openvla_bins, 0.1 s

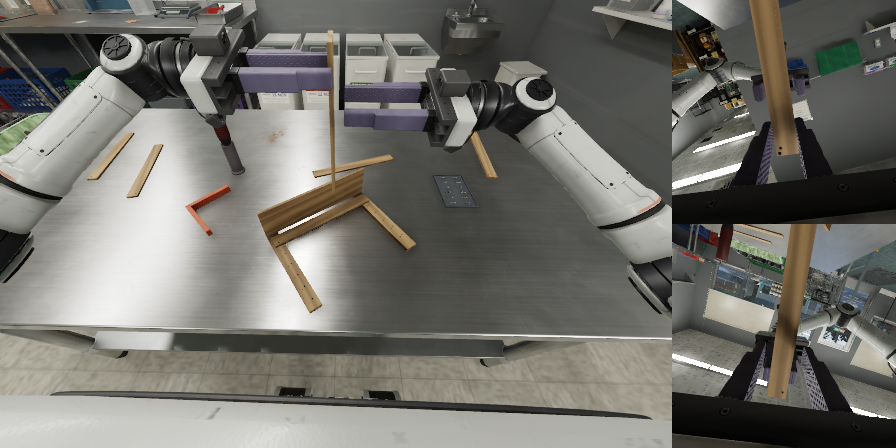R 25 -185 349, -100 -2 3, -3 87 -49, 50. L -17 -210 307, 100 2 -2, 3 -87 49, 30. Base. Head 2 51. Camera 485, 0 -63 -78

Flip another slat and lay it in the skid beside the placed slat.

126 128 128 128 128 128 100 128 128 128 128 128 128 40 128 128 128 128 128
